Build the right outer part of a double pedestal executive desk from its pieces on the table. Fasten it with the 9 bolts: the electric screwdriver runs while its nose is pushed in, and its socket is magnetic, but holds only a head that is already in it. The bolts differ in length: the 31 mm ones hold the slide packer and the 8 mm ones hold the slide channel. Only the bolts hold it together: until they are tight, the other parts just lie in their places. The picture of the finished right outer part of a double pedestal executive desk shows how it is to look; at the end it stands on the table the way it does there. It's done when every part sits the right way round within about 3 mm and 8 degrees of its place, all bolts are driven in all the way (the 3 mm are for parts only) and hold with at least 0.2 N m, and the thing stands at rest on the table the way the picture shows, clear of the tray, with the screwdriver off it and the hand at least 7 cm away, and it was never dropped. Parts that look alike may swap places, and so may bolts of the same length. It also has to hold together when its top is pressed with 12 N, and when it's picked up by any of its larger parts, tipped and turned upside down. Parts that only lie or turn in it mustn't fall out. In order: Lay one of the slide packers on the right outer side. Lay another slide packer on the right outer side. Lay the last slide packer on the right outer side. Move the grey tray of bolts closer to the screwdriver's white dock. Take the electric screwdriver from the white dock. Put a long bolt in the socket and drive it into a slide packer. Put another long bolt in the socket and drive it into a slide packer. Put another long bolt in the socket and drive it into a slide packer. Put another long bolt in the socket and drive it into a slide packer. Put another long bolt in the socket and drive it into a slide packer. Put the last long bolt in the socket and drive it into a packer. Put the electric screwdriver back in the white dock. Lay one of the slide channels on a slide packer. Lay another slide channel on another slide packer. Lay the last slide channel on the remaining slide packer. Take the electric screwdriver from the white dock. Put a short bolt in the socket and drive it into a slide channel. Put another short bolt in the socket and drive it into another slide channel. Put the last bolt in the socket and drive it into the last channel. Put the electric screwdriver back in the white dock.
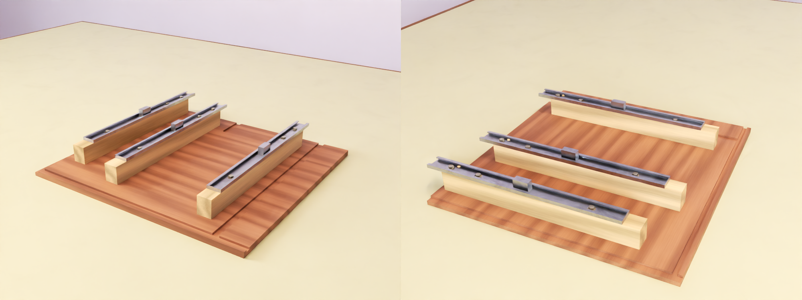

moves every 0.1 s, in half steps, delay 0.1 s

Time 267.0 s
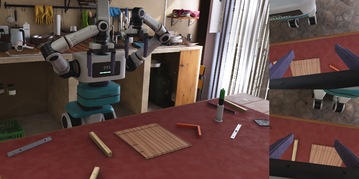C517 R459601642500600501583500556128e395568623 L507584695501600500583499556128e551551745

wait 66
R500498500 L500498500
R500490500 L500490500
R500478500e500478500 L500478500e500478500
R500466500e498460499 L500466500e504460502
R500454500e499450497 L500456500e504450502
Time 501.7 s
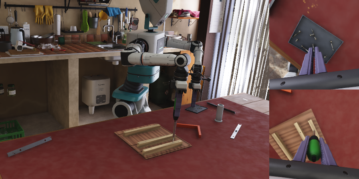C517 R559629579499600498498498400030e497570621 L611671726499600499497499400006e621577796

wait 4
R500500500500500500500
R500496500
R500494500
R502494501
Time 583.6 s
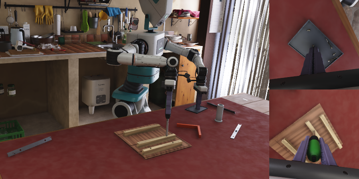C517 R552639605499594466479467408030e478571626 L619674722501600500483500599002e618593796

R499484517481500498500
R499456502
R501462498500500500500
R500486500
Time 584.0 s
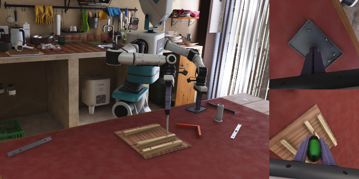C517 R552633607500591459479459411030e477571626 L619674722501600501483500599002e618593796

hold
hold
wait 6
L498496499
L500476500
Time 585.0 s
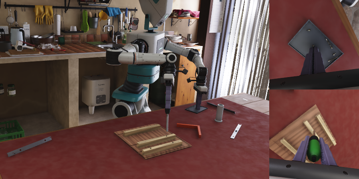C517 R552633607500591458479459411030e477571626 L619674722501600501483500599002e618593796

R502498501 L499454497497498501500
R505496504 L496446494495496502500
R509494509503498499500 L492452490491494505500
R513494515 L488464483485488509500
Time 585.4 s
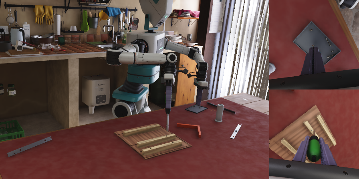C517 R553633608500591459480460411030e478571625 L618663721499600496480503598002e619588798

R520494520505496498500 L483476475479484508500
R525492527507496499500 L478488470475480511500
R532490532508496497500 L475494467475480513500
R538490542510494498500 L475498467474480514500
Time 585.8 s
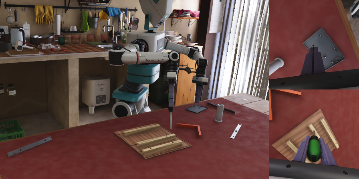C517 R558631614503593463482464408030e483571624 L614660714493597478466518592002e619591804

R544486548512492497500 L475496467473480516500
R545484551512490497500 L475496469475480517500
R544482553512490499500 L476494470475482517500
R540480551512492499500 L477494468474482519500
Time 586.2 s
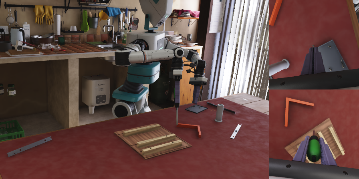C517 R568628625507596472488473404030e492571621 L608659707486590458450530581002e618598811

R538478552512492499500 L477494468476482520500
R537478554512490499500e544490496 L476494470476482520500
R534478555511490500500 L476494471475484522500
R532476556511490500500 L476494470475484522500
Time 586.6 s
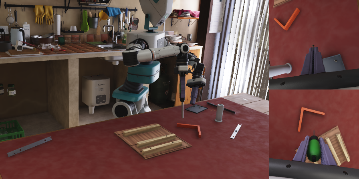C517 R576623637508598481494482402030e502569620 L603657700480577440435535567002e614605816

R529474557508488501500 L478494470477484522500
R525472557508488501500e546486501 L478492470479486523500
R521472560510490502500 L478490470478486525500e475544511
R519472559509490504500e546484505 L476490470476488524500
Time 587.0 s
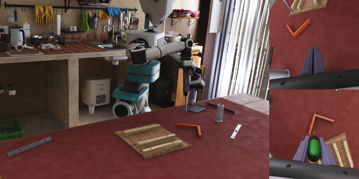C517 R582617650508599489503489401030e513567620 L598656693475562425422533553002e609614819

R517470558507488503500 L476492471475488526500e471544506
R514466561507488503500 L476490471477488527500
R507468562506488505500 L476490471478490525500
R507470558506488505500 L477492474479492528500
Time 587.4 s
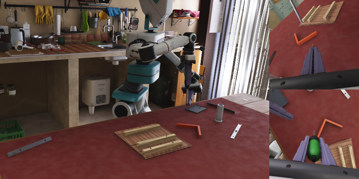C517 R584611663505600495512494401030e523562622 L592654687471542414412524542002e602623819

R506470555506488505500 L478490475479492528500
R499476550504490506500 L477490474479494528500
R499482541503492503500 L478492475479494528500
R500486533503494503500 L479492478480494526500
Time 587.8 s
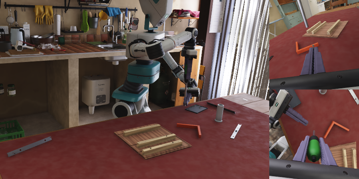C517 R585606674502600498520498402030e532559625 L587652681468521407407510534002e591633817

R500490524503496503500 L482492481481496522500
R501496513502496501500e506486505 L487494485485498518500
R501500507 L492496490491498511500
R500502504 L494498493495498506500
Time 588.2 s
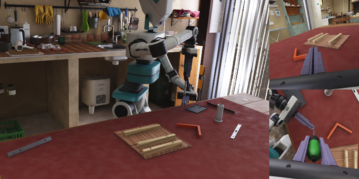C517 R585605678501600500523499403030e534557626 L584650677468506405405501532002e581639813

R499504502
hold
hold
hold
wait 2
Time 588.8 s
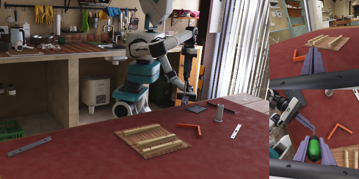C517 R585605678501600500523500403030e534557626 L584650677469505405405500531002e580640812

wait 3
R500500500
R500510500
R497522501
R497530501
R502530501
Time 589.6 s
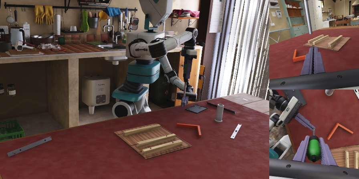C517 R585609678501600500523500403030e534559626 L584650677469505405405500531002e581640812

R502526501
R500520500
R498514499
R500510500 L500498500
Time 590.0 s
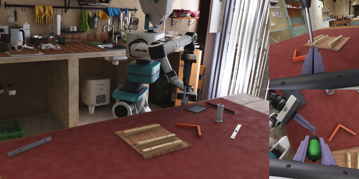C517 R585615678501600500523500403030e533561625 L584650677469505405405500531002e581640812

R500508500
R500508500
R500510500
R500512500
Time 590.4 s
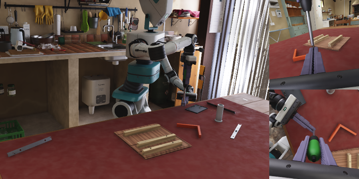C517 R585616678501600500523500403030e533562625 L584651677469506405405500531002e581640812

R500514500
R498514499
R498514499
R500514500
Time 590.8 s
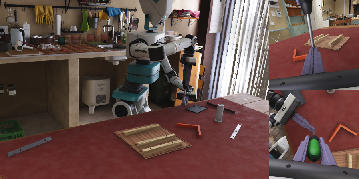C517 R585618678501600500523500403030e533563625 L584651677469506405405500531000e581640812

hold
R500508500
hold
hold
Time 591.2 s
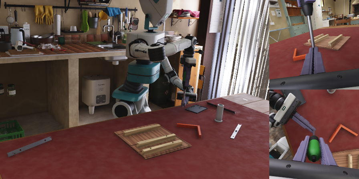C517 R585619678500600500523500403030e533563625 L584651677469506405405500531002e581640812

R500502500
R499494497 L498492499497502501500
R500496500
R500498500
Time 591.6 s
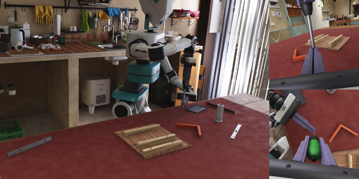C517 R585618678501600500523500403030e533563625 L584650677468506405405500532002e581639812

Re501492503 L497498501500500500497
hold
hold
R501502498 L500500500497500501500
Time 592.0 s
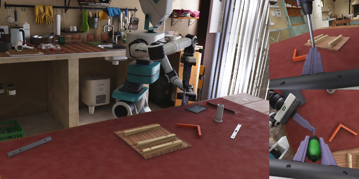C517 R585617678500600500523500403030e533562625 L584650677468506405405500532000e582640812

hold
hold
R500502500498500499500
hold
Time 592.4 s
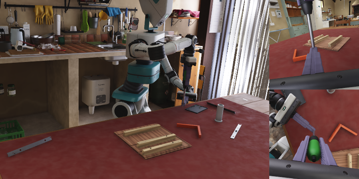C517 R585618678500600500523500403030e533562625 L584650677469505405405500531000e581640812

hold
hold
hold
hold
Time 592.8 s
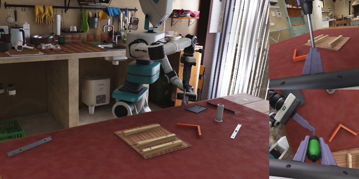C517 R585618678500600500523499403030e533562625 L584650677468505405405500532000e581640812

hold
hold
hold
hold
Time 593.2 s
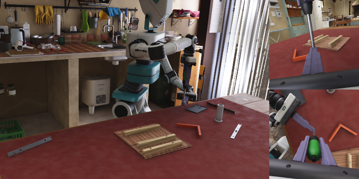C517 R585618678500600499523499403030e533562625 L584650677469505405405500531000e581640812

hold
hold
hold
hold
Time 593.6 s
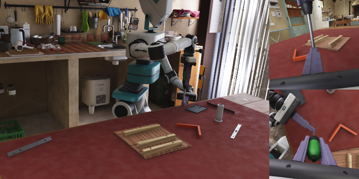C517 R585618678500600499523499403030e533562625 L584650677469505405405500531000e581640812

hold
L500498500500500500520
hold
hold
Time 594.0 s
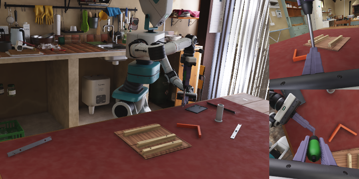C517 R585618678500600499523499403030e533562625 L584650677469505405405500531000e581640812

hold
hold
hold
L501504503
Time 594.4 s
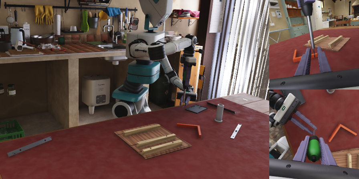C517 R585618678500600499523499403030e533562625 L584650677469505405405500531020e581640812

R500496500 L503504512
R500494500 L506506525502500501500
R501492498 L510508531505500504500
R497494497500502500500 L512508532507500508497
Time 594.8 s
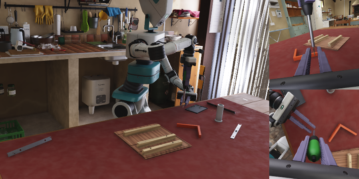C517 R585618678501600499523499403030e533562625 L585651681469506405405499531020e581640816

R493496490 L513508530514498513500
R490496482500504500500 L510508526521498516500
R489496475500506500500 L512508523524498520500
R486496467500506500500 L511508518527496523497
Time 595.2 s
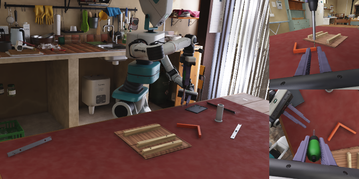C517 R583617675501600499520499402030e529562624 L588653687469515406405485529017e588635823

R483498459500508500500 L511508518529494524500
R482500452500510500500 L511506520528494521500
R478500446499512502500 L511506520528492521500
R478500442499512502500 L511506520527490523500
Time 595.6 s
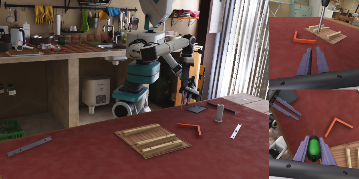C517 R580617665501600500514500401030e519564621 L590654691470529409409464519015e599625827

R478500442500512500500 L512506521527490523500
R478502442498512499500 L512506521528490521503
R475502443498512499500 L511506520528488521500
R472500446500512500500 L511506520528486521500
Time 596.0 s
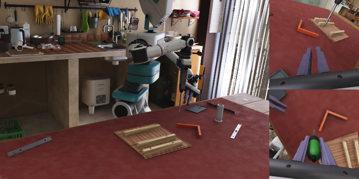C517 R575617652500600499504499400030e507566620 L593655696472542414415447502015e607615828

R472500446500512500500 L511506520528486521497
R475502445499512502500 L511506518526484520500
R475502445499512502500 L511506518527484519500
R474502446500514500500 L512504521527484519500
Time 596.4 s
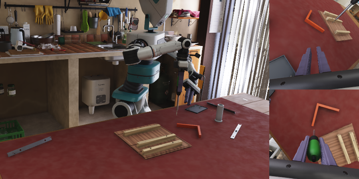C517 R569618640500600500495500400030e498568620 L595657700474555420426436480015e611608828

R471500447500514500500 L512504521527482519500
R471500447498512499500 L512506521527480517500
R471500447498512499500 L513506519526480516500
R469500447500514500500 L512506521524480515500
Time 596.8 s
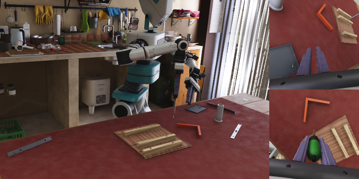C517 R563619628501600499485499401030e489570622 L599658704477567429439433457015e614603827

R467502448499514502500 L512504523524478515503
R467502448499512502500 L512502523525476513500
R466500449500512500500 L512504523525476513500
R466500449500514500500 L511504520525476513500
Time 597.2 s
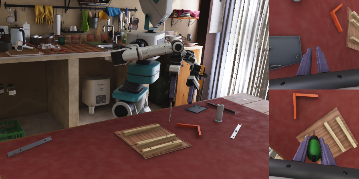C517 R555619616500600500475500403030e482570624 L601659709481576438456437436018e616600826

R467500448498514499500 L512504521526476512497
R465502447498514499500 L514504522524476511500
R461500450500514500500e481510507 L513506524524474511500
R460498453499514502500 L512506523523474508500
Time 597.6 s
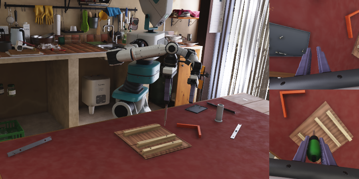C517 R547620604500600500465500406030e477572626 L604660714484585450475447419018e618597823

R462498454499514502500 L512504523523474508500e507480484
R460500453500514500500e483502508 L512502523523472508500
R460502453500514500500 L512504523522472505500
R462502454500514500500 L512504523523472504500
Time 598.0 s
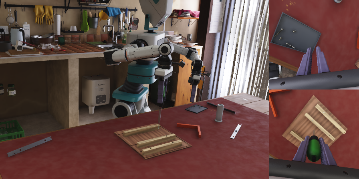C517 R538620594500600500455500411030e474572627 L607661719488592462497461408015e619594820

R462502454497514501500 L512502523523472504500
R461504456497512501500 L510504522521472503503
R463506461500512500500 L512502523521470503500
R467508467500512500500 L511502525522470501500
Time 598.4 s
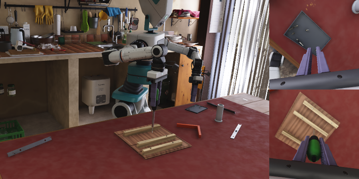C517 R530621584500600500446500416030e472572628 L610661724493597475519477405015e620591816

R472510474500508500500 L513502525520470500500
R477510479500506500500e497508503 L513502524521470498503
R483510484497506501500 L513504524519470497497e501486478
R490510489e499504502 L510506522517472497500
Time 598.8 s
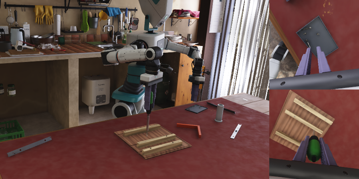C517 R524624578500600500441500419030e471572629 L613662729497599489541491409018e621589812

R495510496 L510510518514478498500e499494482
R498510499e500508500 L509518515512484499500
R500508500 L506522507507490499500
R500508500 L500528504504494500500
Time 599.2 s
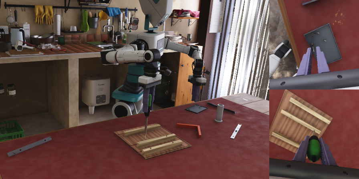C517 R523627577499600499440499420030e471573629 L615665733500600498555499416015e621590809

R502502501501500498500 L501520503e495500496
R501502503e500500500 L499518502
R499502502 L500512500498500499503
R500502500 L497508501
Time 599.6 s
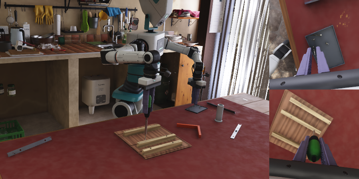C517 R523628577500600500440500420030e470573629 L615670733500600499556499417015e620592809

R500498500
L499502502
L502502501500500500497
hold
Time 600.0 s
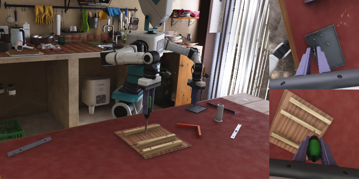C517 R523628577500600500440500420030e470573629 L615670733500600499556499417018e620592809

L500500500
hold
L500498500500502500497
hold
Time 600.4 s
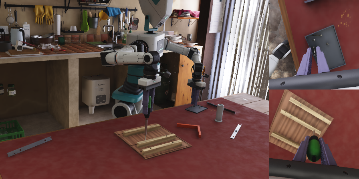C517 R523628577500600500440500420030e470573629 L615670733500600499556499417012e620592809

L500500500500500500500
hold
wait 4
R500500500
R502500501
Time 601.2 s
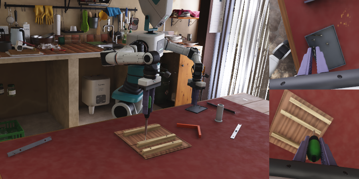C517 R523628577500600500440500420030e470573629 L615670733500600499556499417012e620592809

R501502503
hold
R500502500
hold
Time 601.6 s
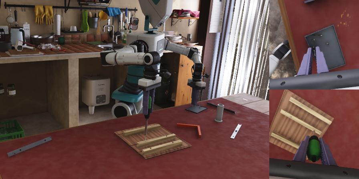C517 R523629578500600500440500420030e470573629 L615670733500600499556499417012e620592809

R501500498
R500500500
R500502500
hold
